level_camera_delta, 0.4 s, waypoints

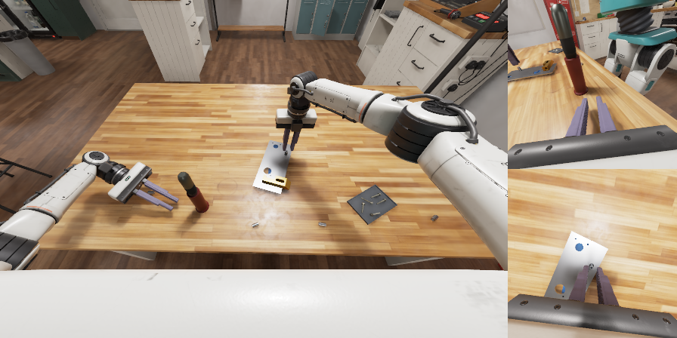R 141 514 469, 0 100 1, 100 0 -1, 20. L -280 544 236, 83 47 -32, -36 0 -93, 20. Base. Head 0 55. Camera 576, 0 82 57, 100 0 0

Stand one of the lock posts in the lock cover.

R497520502500501500500 L500500500500500500500 B500500500
